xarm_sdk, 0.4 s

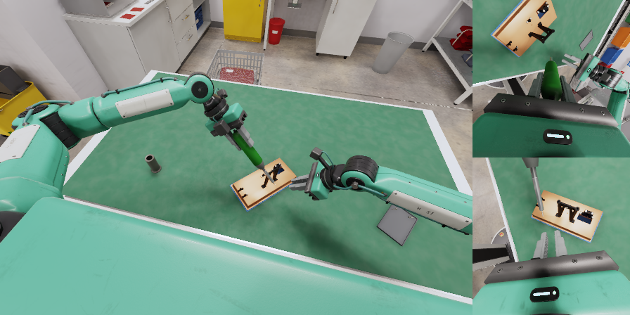R 466 -103 181, 13 58 -80, 98 -20 1, 15. L 497 82 305, -14 -62 -77, 3 -78 63, 33. Base. Camera 126 18 773, 56 13 -82, 23 -97 0
right.set_servo_cartesian([466.1, -102.6, 181.5, 179.2, -36.6, 78.7])
right.set_gripper_position(116)
left.set_servo_cartesian([497.5, 81.6, 305.3, 140.9, 7.2, -3.8])
left.set_gripper_position(256)
base.move(0.0, 0.0, 0.0)

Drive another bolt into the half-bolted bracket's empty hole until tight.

right.set_servo_cartesian([474.9, -196.3, 168.5, 172.3, -30.5, 87.2])
left.set_servo_cartesian([479.4, 71.9, 292.2, 168.2, 8.0, 9.9])
left.set_gripper_position(182)
